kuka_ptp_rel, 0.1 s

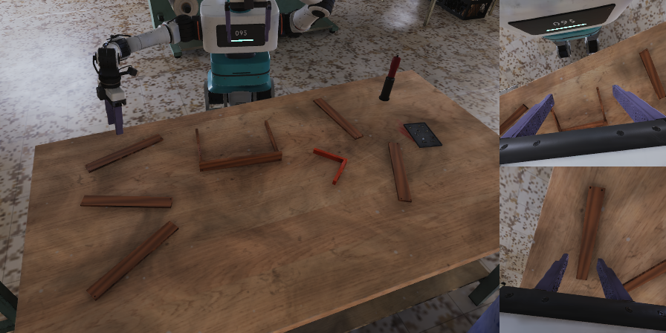R joints 88 58 -66 74 73 -108 -112, 527 -486 887, 8 -15 -99, 84 54 -1, 62. L joints 126 11 -69 87 -52 115 -89, 304 17 1099, 0 0 -100, 1 100 0, 128. Torso joints 210. Base. Camera 1585 -84 1693, -71 6 -70, 8 100 0

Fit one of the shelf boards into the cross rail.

R: PTP_REL {A1 0.12, A2 -0.36, A3 -0.04, A4 -0.79, A5 -0.24, A6 0.10, A7 -0.45}
